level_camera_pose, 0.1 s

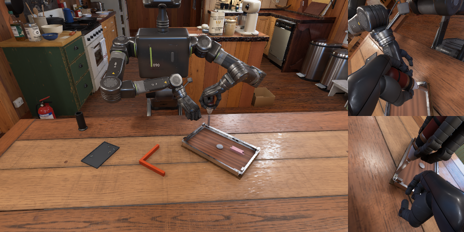R 99 598 895, 6 100 6, 72 0 -69, 4, tips 18 33 106, 18 61 107, 7 43 74, -10 40 66, -21 39 60. L 180 505 873, 1 100 1, 95 -1 -32, 28, tips 13 -25 124, 24 -67 125, 7 -68 125, -10 -43 56, -22 -42 51. Base. Camera 658, 0 54 84, 100 0 0
R525650474506600506572500431004t500500500i500500500m500500500r500500500l500500500 L545626468501600501595499468028t500500500i500500500m500500500r500500500l500500500 B500500500

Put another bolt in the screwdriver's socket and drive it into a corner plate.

L546626468498600500595502468012t502471490i497517494m500514495
